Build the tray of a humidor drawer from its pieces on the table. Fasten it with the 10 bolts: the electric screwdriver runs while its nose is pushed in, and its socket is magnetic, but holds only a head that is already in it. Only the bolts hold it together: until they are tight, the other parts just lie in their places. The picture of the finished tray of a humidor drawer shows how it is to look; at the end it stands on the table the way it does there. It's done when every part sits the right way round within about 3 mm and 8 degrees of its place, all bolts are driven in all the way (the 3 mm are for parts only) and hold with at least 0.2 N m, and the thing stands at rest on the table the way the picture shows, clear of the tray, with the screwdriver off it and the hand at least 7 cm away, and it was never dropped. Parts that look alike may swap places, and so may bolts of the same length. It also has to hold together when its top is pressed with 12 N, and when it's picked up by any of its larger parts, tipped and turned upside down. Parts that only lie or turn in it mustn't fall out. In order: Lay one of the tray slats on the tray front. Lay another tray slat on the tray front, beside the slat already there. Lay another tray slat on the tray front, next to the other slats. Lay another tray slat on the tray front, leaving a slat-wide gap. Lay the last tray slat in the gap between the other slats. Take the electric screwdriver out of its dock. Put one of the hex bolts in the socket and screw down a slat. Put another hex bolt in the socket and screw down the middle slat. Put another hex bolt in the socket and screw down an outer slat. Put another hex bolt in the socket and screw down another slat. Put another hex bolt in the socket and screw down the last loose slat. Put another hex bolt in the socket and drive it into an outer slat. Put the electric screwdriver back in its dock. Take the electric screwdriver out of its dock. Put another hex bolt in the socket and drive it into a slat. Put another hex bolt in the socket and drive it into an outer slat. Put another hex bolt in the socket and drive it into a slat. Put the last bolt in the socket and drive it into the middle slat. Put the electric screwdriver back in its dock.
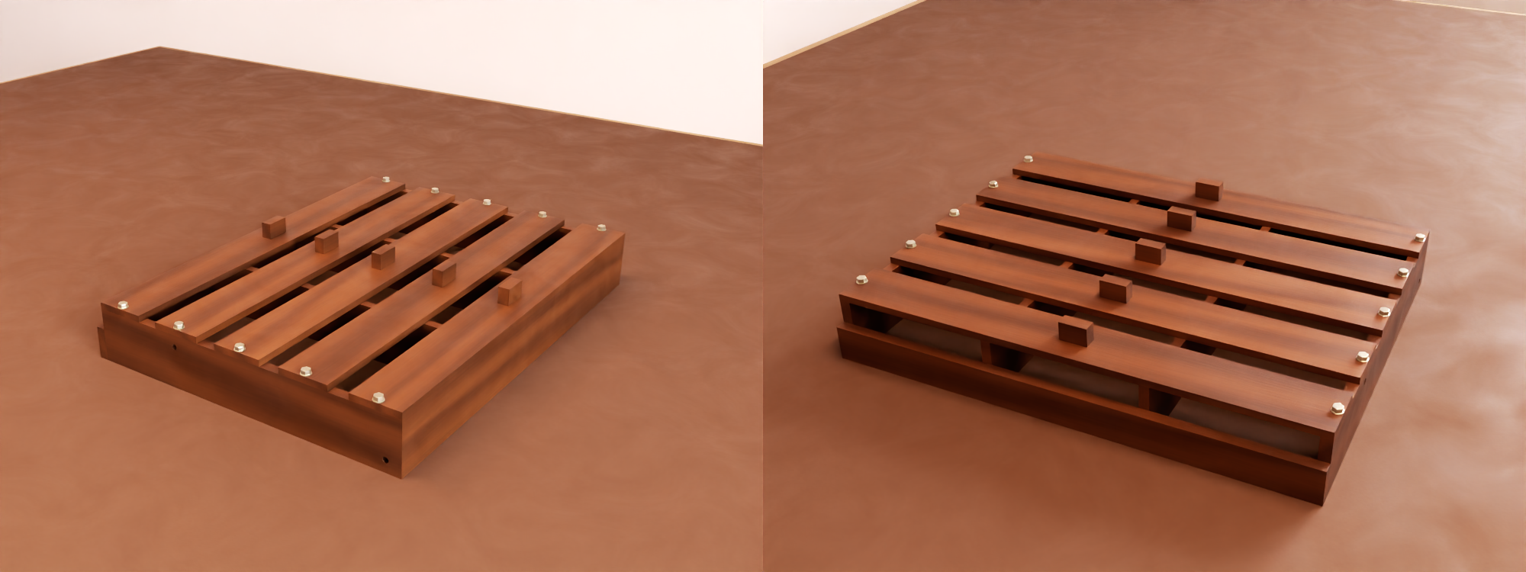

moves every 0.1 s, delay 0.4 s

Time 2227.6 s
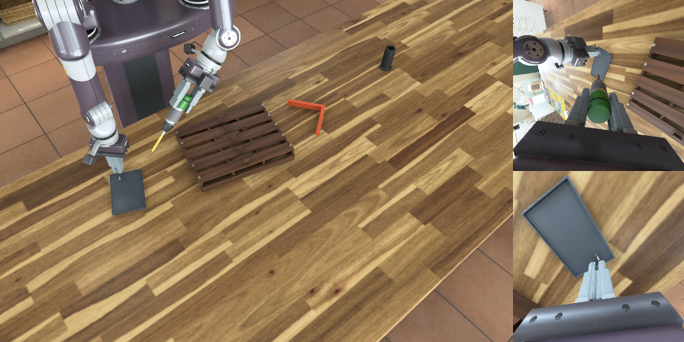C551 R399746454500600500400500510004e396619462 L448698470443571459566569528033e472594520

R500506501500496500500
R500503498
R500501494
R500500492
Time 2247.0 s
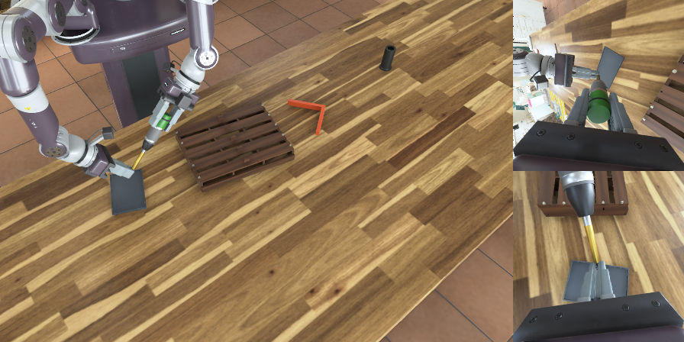C551 R412735442558578522551486415002e378620434 L434706460443571458566570529033e464603513

hold
hold
hold
hold
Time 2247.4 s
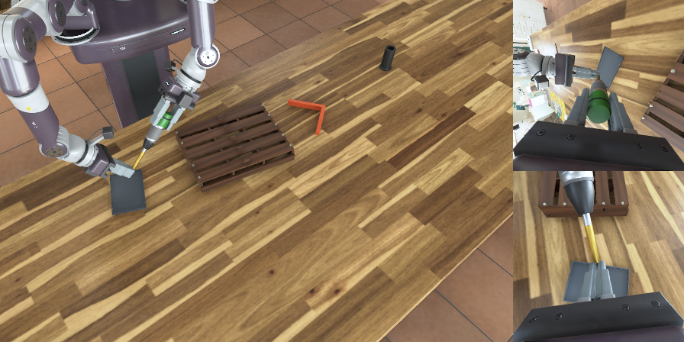C551 R413734442558578522551486415002e378620434 L435706461443571458566570528033e464602514

hold
hold
hold
hold
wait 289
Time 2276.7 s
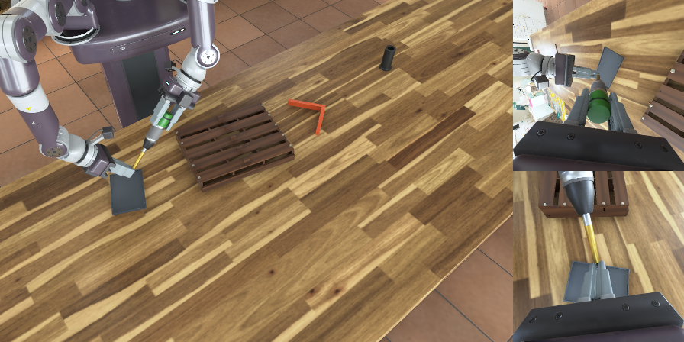C551 R413734442558578522551486415002e378620434 L435706461443571458566570528033e464602514

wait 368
R501500502500500500515
R501500502500500500508
hold
hold
hold
hold
hold
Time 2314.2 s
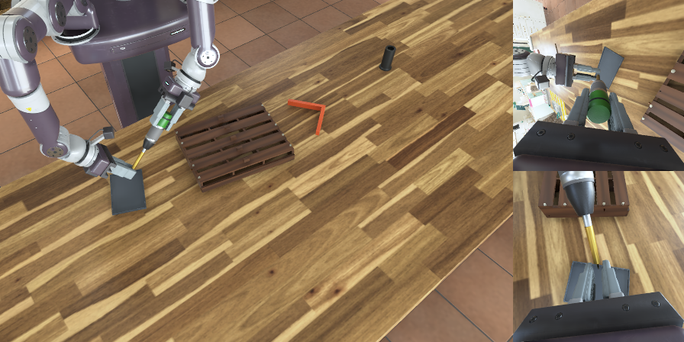C551 R413735443558578522551486415017e379620434 L434706461443571458566570528033e464602514

R500498501500500500497
R500498501500500500495
R501499502500500500506 L500499501
R501499502
hold
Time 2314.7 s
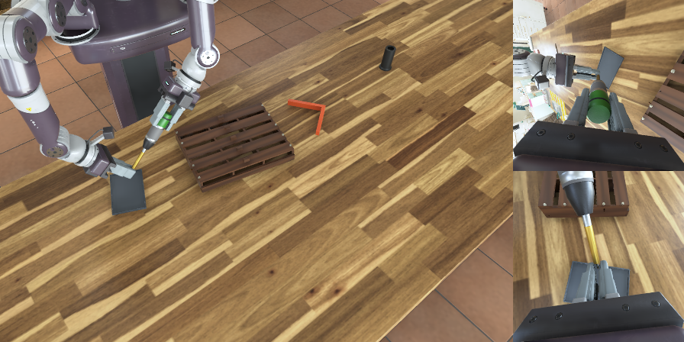C551 R413735443559578522551486415010e379620434 L434706461443571458566570528033e464602514

R500498501 L501497501
R498497500 L503495502
R496496499 L505492504501500499500
R495495499 L508489504503501498500
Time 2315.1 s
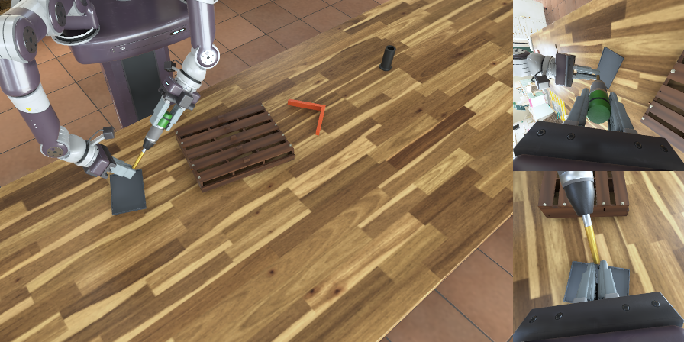C551 R413735443558578522551486415009e379620434 L435706461443571458566570528033e464602514

R495495499 L508488502507501496500
R497496500 L508488498512502494500
R502498501500499500500 L507488495515502492500
R507498502499498500500 L507489492516502491500
